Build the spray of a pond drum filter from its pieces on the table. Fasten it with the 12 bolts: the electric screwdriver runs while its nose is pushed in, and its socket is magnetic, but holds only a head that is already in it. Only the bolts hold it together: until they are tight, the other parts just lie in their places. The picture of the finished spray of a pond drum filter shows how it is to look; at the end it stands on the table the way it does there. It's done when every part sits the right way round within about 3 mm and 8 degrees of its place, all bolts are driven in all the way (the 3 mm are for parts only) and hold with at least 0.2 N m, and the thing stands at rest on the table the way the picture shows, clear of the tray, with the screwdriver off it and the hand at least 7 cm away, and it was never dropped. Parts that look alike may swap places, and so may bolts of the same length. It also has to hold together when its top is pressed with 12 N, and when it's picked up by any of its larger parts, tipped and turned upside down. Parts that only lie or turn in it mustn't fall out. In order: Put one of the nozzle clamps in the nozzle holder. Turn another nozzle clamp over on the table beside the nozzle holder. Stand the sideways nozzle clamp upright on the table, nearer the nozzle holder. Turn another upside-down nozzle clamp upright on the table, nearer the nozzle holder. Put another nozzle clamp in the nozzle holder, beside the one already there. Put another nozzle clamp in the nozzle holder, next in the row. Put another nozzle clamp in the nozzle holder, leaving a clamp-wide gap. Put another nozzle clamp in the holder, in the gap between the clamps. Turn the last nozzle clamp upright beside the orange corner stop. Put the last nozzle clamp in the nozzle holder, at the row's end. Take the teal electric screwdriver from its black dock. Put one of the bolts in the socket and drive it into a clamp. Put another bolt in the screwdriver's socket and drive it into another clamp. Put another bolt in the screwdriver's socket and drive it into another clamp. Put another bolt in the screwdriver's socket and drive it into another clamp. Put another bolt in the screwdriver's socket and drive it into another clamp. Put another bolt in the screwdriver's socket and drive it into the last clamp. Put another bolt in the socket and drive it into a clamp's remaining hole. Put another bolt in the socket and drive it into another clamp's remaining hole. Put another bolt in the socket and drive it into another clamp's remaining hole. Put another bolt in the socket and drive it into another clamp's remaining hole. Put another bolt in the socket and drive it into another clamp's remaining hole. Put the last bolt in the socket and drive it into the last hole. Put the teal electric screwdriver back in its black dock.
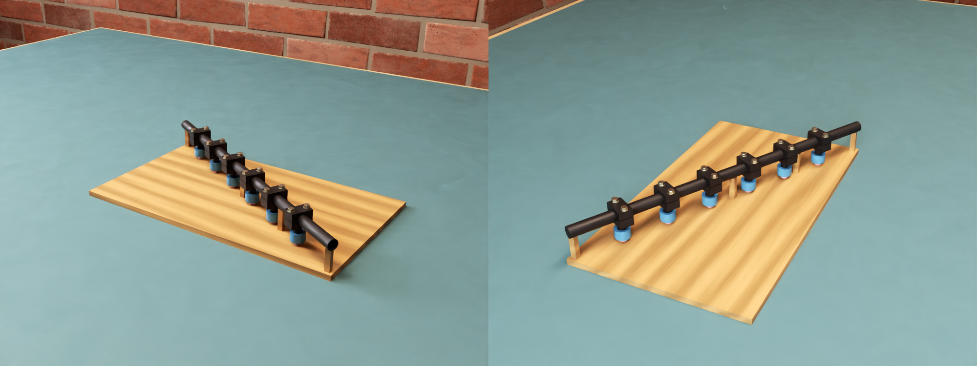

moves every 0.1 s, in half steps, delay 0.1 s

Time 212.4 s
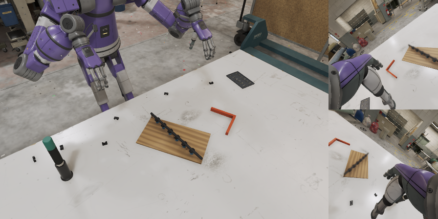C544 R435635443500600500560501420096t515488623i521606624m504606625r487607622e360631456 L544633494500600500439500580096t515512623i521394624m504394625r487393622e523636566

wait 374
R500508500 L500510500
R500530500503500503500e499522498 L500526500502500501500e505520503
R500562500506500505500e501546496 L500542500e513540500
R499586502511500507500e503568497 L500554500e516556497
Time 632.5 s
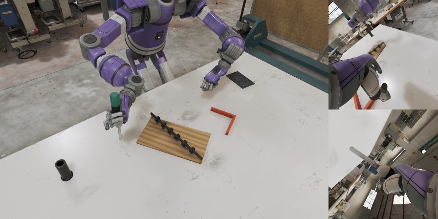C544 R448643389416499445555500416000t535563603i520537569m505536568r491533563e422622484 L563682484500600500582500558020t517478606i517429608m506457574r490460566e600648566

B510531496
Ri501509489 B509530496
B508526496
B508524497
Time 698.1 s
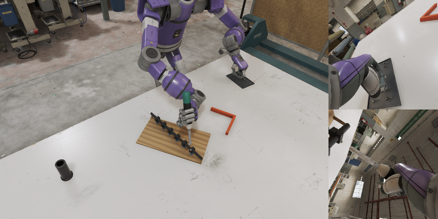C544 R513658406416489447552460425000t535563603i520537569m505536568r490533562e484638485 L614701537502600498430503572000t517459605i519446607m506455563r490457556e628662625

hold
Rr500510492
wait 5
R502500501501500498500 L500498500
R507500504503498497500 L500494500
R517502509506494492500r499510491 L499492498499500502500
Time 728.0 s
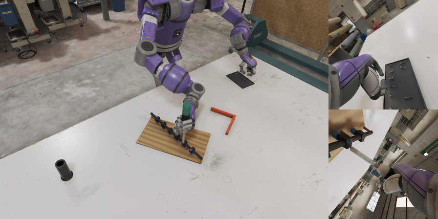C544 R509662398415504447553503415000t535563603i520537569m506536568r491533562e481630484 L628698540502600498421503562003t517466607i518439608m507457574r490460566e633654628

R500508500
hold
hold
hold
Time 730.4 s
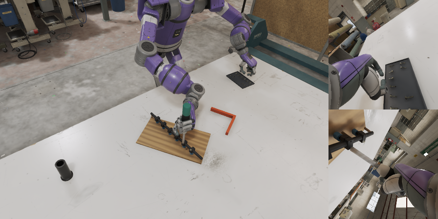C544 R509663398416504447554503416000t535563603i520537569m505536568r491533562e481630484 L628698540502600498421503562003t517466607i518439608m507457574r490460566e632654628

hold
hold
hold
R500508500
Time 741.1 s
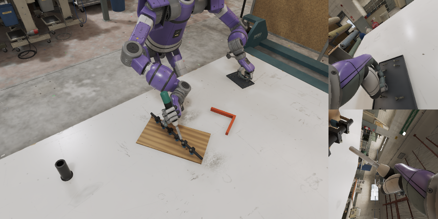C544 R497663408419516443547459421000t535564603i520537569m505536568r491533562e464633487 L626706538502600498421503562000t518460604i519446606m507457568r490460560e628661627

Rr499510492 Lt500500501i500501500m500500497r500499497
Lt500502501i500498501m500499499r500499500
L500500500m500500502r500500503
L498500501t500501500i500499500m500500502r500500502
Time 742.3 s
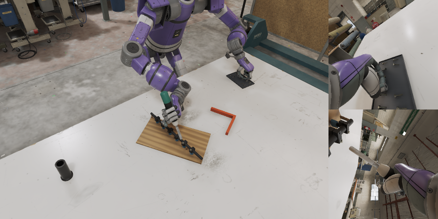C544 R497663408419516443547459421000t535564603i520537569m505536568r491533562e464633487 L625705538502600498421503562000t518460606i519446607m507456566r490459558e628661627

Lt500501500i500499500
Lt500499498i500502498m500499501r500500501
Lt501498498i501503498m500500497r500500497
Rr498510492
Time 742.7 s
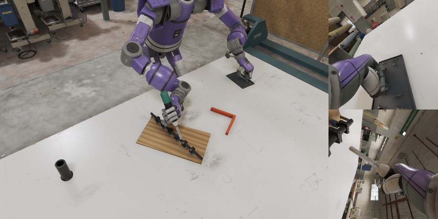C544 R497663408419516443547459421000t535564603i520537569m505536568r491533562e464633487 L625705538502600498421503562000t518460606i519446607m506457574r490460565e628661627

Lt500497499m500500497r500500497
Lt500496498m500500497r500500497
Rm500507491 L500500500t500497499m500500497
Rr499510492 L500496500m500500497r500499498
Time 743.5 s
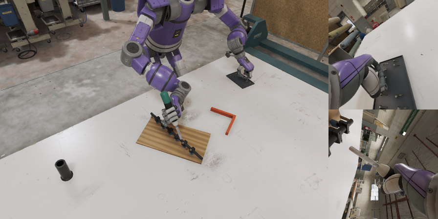C544 R497663408419516443547459421000t535564603i520537569m505536568r490533562e464633487 L625704538502600498421503562000t518459606i519446607m506456566r490459559e628661627

L500482500i501504498m500499498r500499498
Rm500507490 Lt501496498m500499498
hold
L500500500
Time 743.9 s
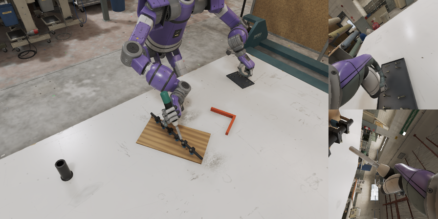C544 R497663408419516443547459421000t535564603i520537569m505536568r491533562e464633487 L625700538502600498421503562000t518459606i519447607m506455564r490457556e629660627

hold
Ri502508488
hold
Rr499510492
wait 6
R502498501i501509488
R506500506501498498500 L500496500
R515504514505496494500 L499494498499500502500
R524508524506492492500 L499492496498502507500i501505497
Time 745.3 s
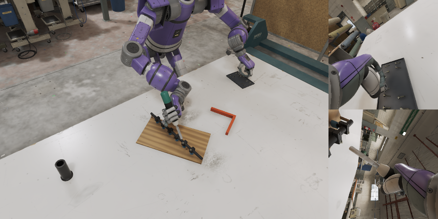C544 R498663409420517443547459422000t535564603i520537569m505536568r491533562e464633487 L625700538502600498421503562000t518459606i519447607m506455563r490457556e629660626

R536512535509490489500 L496492493497504509500
R548518546512486484500 L495492489494506514500
R558522553513482481500 L491492486491506519500
R564524558515480481500e504504501 L491496484491508524500
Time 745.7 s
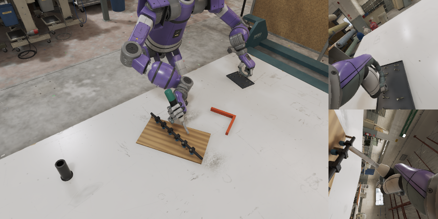C544 R505666415426526438550460423000t535564603i520537569m505536568r491533562e463634488 L624698537495600496423499564000t518459606i520447607m506455563r490457556e630659627

R569526562517480480500m500507489r498510492 L488500481489508526500
R569526562517480480500 L487502479487508527500
R566526564515480481500 L487502477487508527500
R565524562515480481500i501509488r499510492e514512498 L482500470487510525500
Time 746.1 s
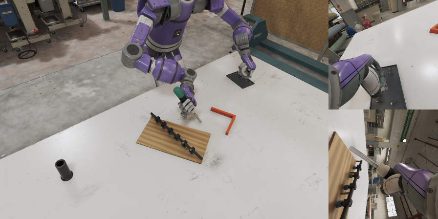C544 R520672428440543432556461427000t535564603i520537569m505536568r490533562e464636488 L620698532477597489428490568000t518459606i520447607m506455563r490457556e630657629

R566526564517480480500 L476500463487510525500e500508485
R564524560517480480500 L471500454489508524500
R564526560517480480500 L468500449489508524500
R565528562516480478500 L462502445489508524500
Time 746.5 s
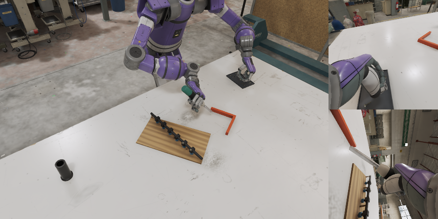C544 R534678441457557430561461431000t535564603i520537569m505536568r490533562e467639488 L615698525459590483435484574000t518459606i520447607m506455563r490457556e630659626

R564526560514480479500e521518502 L462502443489508524500
R567526561515480481500 L462502443489508524500t501496498
R566528559515480481500r500510492 L465504446490508522500
R566528559517478480500e521520506 L469506453491506519500
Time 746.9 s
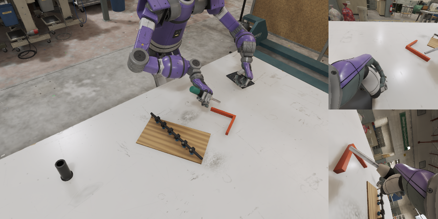C544 R549685453476569432565459436000t535564603i520537569m505536568r490533562e472643489 L606698513442579480443478579000t518459606i520447607m506455563r490457556e626665617

R563526556515480481500 L477510465494504514500
R559526555516482483500 L485514477495502510500
R555526550514484483500m500507490e523520508 L491514486
R548524542509486487500 L496512495499500502500
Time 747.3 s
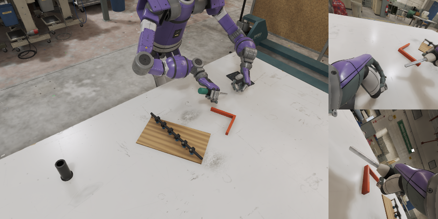C544 R563692466496578438568456441000t535564603i520537569m505536568r491533562e477649491 L601700504433571479449476583000t518459606i520447607m506455563r490457556e623669610

R540524534506490492500 L499508498
R529520525505494494500
R517514516
R511510509
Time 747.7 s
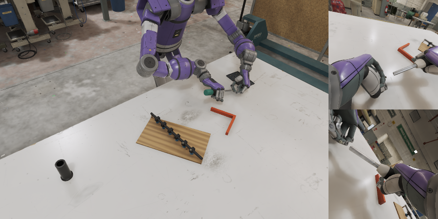C544 R572697473506581442569454444000t535564603i520537569m505536568r491533562e482653493 L600702504432570479449476583000t518459606i520447607m506455563r490457556e622669610

R506506506
hold
hold
R500498500r499510492
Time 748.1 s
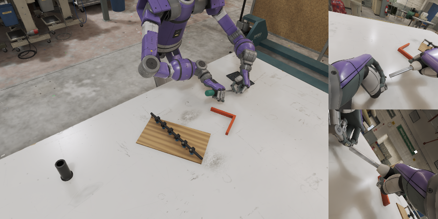C544 R574699475507581442569454444000t535564603i520537569m505536568r491533562e483654493 L600702504432570479449476583000t518459606i520447607m506455563r490457556e622669610

hold
hold
R500498500501500502500
hold
L500498500
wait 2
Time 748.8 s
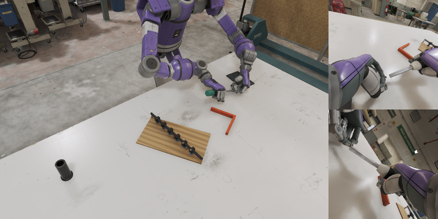C544 R574699474506581442569455444000t535564603i520537569m505536568r491533562e483654493 L600701504432570479449476583000t518459606i520447607m506455563r490457556e622669610

L500502500
hold
hold
L500498500
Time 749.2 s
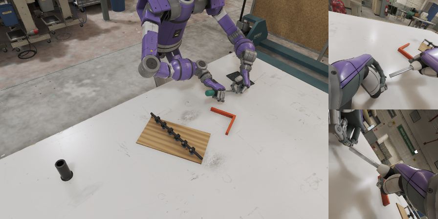C544 R574699474506581442569455444000t535564603i520537569m505536568r491533562e483654493 L600702504432570479449476583000t518459606i520447607m506455563r490457556e622669610

Rr498510491
hold
L498502501
hold
Rr499510492
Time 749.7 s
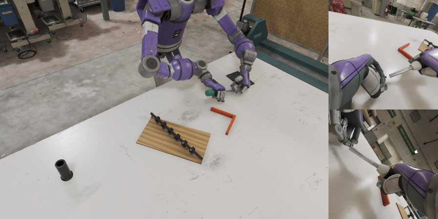C544 R574699474506581442569455444000t535564603i520537569m505536568r490533562e483654493 L600702504432570479449476583000t518459606i520447607m506455563r490457556e622669610

L500498500
hold
Lt502496499
Rr500510492
hold
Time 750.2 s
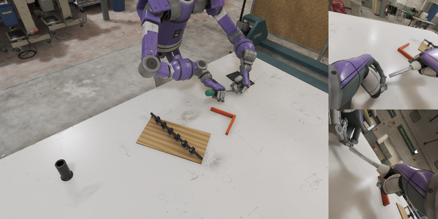C544 R574699474506581442569455444000t535564603i520537569m505536568r490533562e483654493 L600701504432570479449476583000t519460606i520447607m506455563r490457556e622670610

hold
Lt500496498
hold
hold
hold
hold
hold
hold
Rr499510492
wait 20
L498500499t500497498i500504497
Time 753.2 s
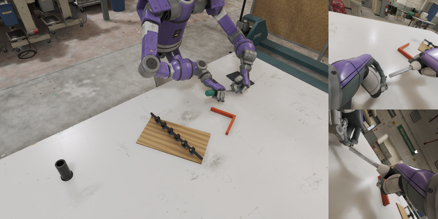C544 R574699474506581442569455444000t535564603i520537569m505536568r491533562e483654493 L600701504432570479449476583000t519459606i520447607m506455563r490457556e622670610

L493498496
L490498495t499498499i500503498
L492496494m500501501r500500501
L494494495
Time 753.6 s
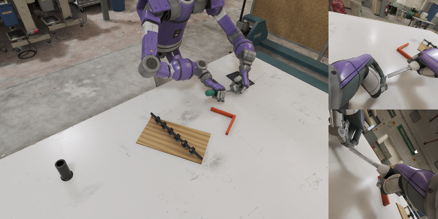C544 R574699474506581442569455444000t535564603i520537569m505536568r491533562e483654493 L599701503432570479449476583000t519460606i519447607m506455563r490457556e622670609

L496494495m500501502
Lr500500501
Ri502508487 L498498499
Rr498510492
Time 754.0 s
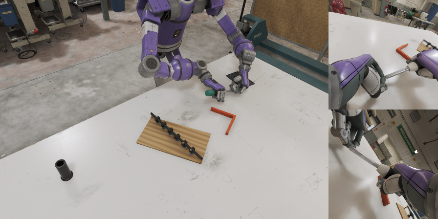C544 R574699474506581442569455444000t535564603i520537569m505536568r491533562e483654493 L598700502432570479449476583000t518460606i519447607m506456565r490457557e621670608

L498500499501500498500t501498499m500500501r500501501
hold
L500500500503500497500
Ri501509488 L500500500506502492500
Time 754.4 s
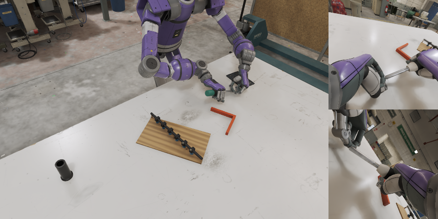C544 R574699474506581442569455444000t535563603i520537568m505536568r490533562e483654493 L598700502433571479449476583000t518460606i519447607m506456566r490458558e621670607

Rr499510492 L500498500508504485500
L500498500511504482500
L500496500512504484500
Rr500510492 L500498500507504489500t500498499
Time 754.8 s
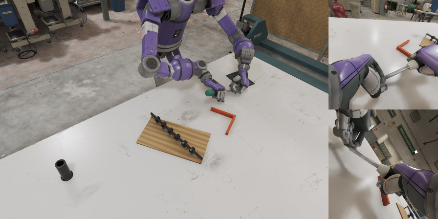C544 R574699474506581442569455444000t535563603i520537568m505536568r490533562e483654493 L598700502440579485448476582000t519460606i519447607m506456566r490458559e622669604

hold
hold
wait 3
L499498498
L498498499
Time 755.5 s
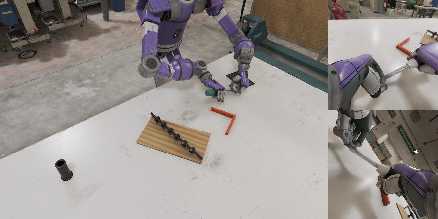C544 R574699474506581442569455444000t535563603i520537568m505536568r491533562e483654493 L598700502443581488449476582000t519460606i519447607m506456566r490458559e623668603

hold
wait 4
Rm501507491
hold
L498498499503500497500t501496498i501505497
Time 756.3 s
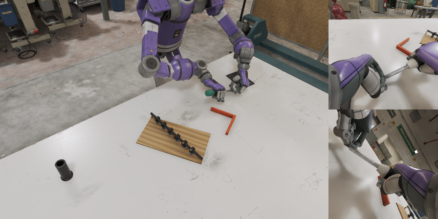C544 R574699474506581442569455444000t535563603i520537568m506536568r491533562e483654493 L598700502443581488449476582000t518460606i519447607m506456566r490458559e623668602

L495496497506500492500t501494497i501506496m500499499r500499499
L494494495506500492500m500499498r500499498
Ri501509489m500507490 L493494496
L490494495i502507496m500500498
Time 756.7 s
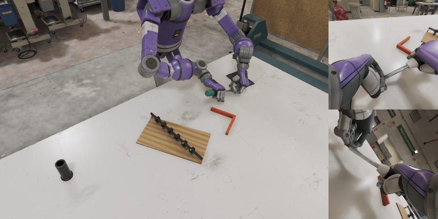C544 R574699474506581442569454444000t535563603i520537568m506536568r491533562e483654493 L598700502446584490448475582000t517459606i519447608m506455565r490457558e623668600

Rr499510493 L489492493
L489492493r500499499
Rm500507490 L489492493i500507495
L490492495
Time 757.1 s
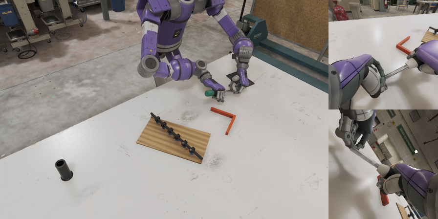C544 R574698474507581442569454444000t535564603i520537569m506536568r491534563e482654493 L597699501446584491447475581000t518459606i521447608m506455563r490457556e622668599

Rr499510492
Ri501509488
hold
Rm500507490
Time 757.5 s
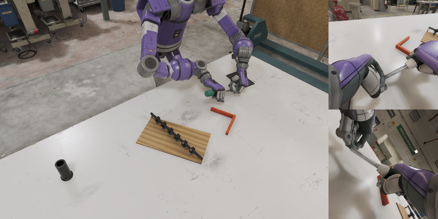C544 R574698474507582443569454444000t535564603i520537569m506536568r491534563e482654493 L597699501446584491447475581000t518459606i519447608m506455563r490456556e622668599

Lt502495498i501506496
L498498499t502497499
Rr499510491 L502502501t501497499i500505497
L506504505t501498499i500504497r500501500
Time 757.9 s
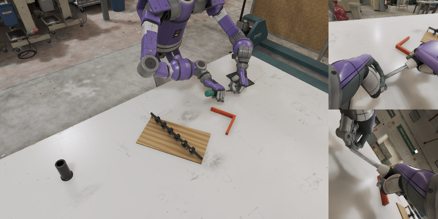C544 R574698474507582443569454444000t535564603i520537569m505536568r491534563e482654493 L597699501446584491447475581000t518459606i519447608m506455563r490456556e622668599

L506504505m500500501r500501501
L506504505i501503498m500500502r500501502
L508506506t501499500m500500503
Ri502509488 L511506507r500501502
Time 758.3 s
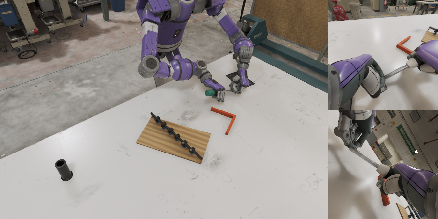C544 R574699475507581442569455444000t535564603i520537569m505536568r491533562e483654493 L598700502446584490448475582000t518460606i519447608m506455563r490457557e623668601

L511506509m500500502
L511506509i500502498
L511506509m500501501r500500501
Lt500498499m500501501
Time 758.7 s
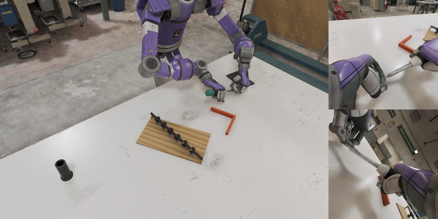C544 R574699475506581442569455444000t535564603i520537569m505536568r491533562e483654493 L600701504446584491448475582000t518460606i519447607m506456566r490458559e623668603

L502500501i500501500r500500501
L500502500m500500501
L500500500
hold
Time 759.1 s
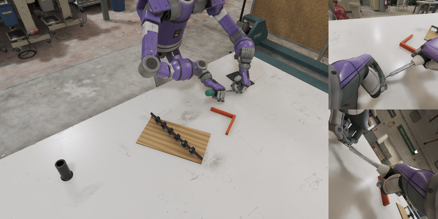C544 R574699474506581442569455444000t535564603i520537569m505536568r491533562e483654493 L601702504446584491448475582000t518459606i519448607m506457567r490458560e624667603

hold
Ri501509488
Lr500500501
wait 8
Rm500507489
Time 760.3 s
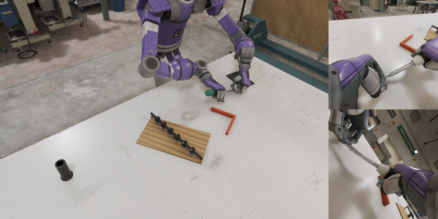C544 R574699474506581442569455444000t535564603i520537569m505536568r491533562e483654493 L601702504446584491448475582000t518459606i519448607m506456567r490458561e624667603

hold
hold
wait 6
Rm500507490
hold
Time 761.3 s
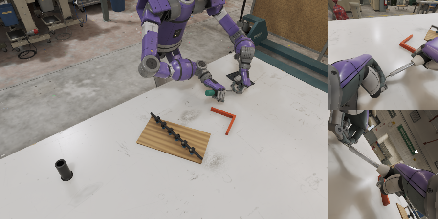C544 R574699474506581442569455444000t535564603i520537569m505536568r491533562e483654493 L601702504446584491448475582000t518459606i519448607m506456567r490458561e624667603

hold
hold
hold
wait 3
Rr500510492
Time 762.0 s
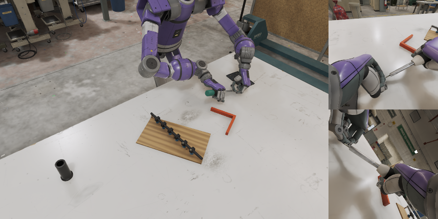C544 R574699474506581442569455444000t535564603i520537569m505536568r491533562e483654493 L601702504446584491448475582000t518459606i519448607m506456567r490458561e624667603

hold
Ri501508487
hold
Rr499510492
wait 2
R498498501i501509488 L500498500m500500501
R495496497 L502494501t500502499i500498500m500500502r500501502
